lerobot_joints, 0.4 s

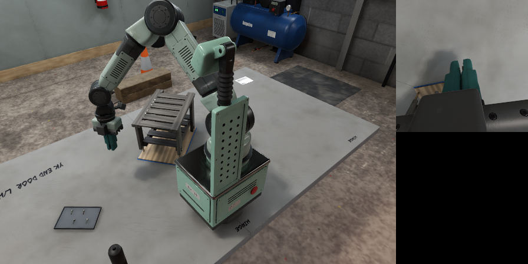R joints -7 38 39 113 -30 39 -63, 346 249 963, -4 6 -100, 81 59 0, 6. Camera -491 473 1644, 63 -48 -61, -62 -79 -2
{"j1.pos": -7.2, "j2.pos": 38.3, "j3.pos": 38.6, "j4.pos": 112.6, "j5.pos": -30.0, "j6.pos": 39.3, "j7.pos": -62.9, "grip.pos": 6}

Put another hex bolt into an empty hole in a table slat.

{"j1.pos": -11.4, "j2.pos": 30.3, "j3.pos": 28.7, "j4.pos": 115.1, "j5.pos": -39.4, "j6.pos": 46.2, "j7.pos": -55.8, "grip.pos": 0}
